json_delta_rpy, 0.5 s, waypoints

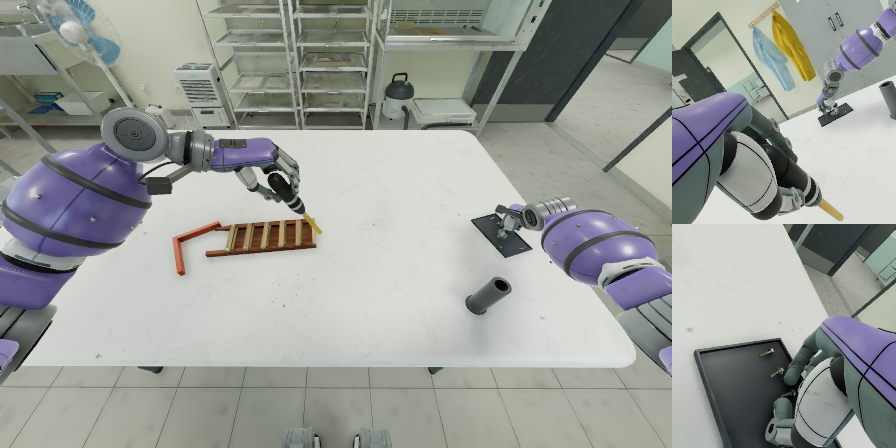R 597 -516 758, 3 -2 -100, 84 -55 4, 7, tips 18 31 106, 18 64 108, 6 43 74, -10 40 66. L 495 99 1015, 8 -42 -90, -34 84 -43, 22, tips 15 -25 124, 24 -62 125, 6 -61 126, -10 -43 56. Base. Head 0 50. Camera 163 1 1309, 64 0 -77, 0 -100 0

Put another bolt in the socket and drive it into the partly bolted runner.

{"right": {"position": {"x": 0.0, "y": 0.0, "z": -2.9}, "rotation": {"roll": 0.0, "pitch": 0.1, "yaw": 0.0}, "thumb": {"thumb_x": 0.1, "thumb_y": -0.1, "thumb_z": 0.5}, "index": {"index_x": -0.1, "index_y": -0.1, "index_z": 0.2}, "middle": {"middle_x": 0.0, "middle_y": 0.1, "middle_z": 0.2}, "ring": {"ring_x": 0.0, "ring_y": 0.1, "ring_z": -0.8}}, "left": {"position": {"x": -7.9, "y": -84.1, "z": 33.6}, "rotation": {"roll": 0.8, "pitch": -1.3, "yaw": 0.5}, "grip": 0.07, "thumb": {"thumb_x": 1.8, "thumb_y": -22.2, "thumb_z": -6.8}, "index": {"index_x": -1.4, "index_y": 9.1, "index_z": -3.3}, "middle": {"middle_x": 0.3, "middle_y": 10.9, "middle_z": -4.1}, "ring": {"ring_x": 0.0, "ring_y": -0.1, "ring_z": 0.0}}}
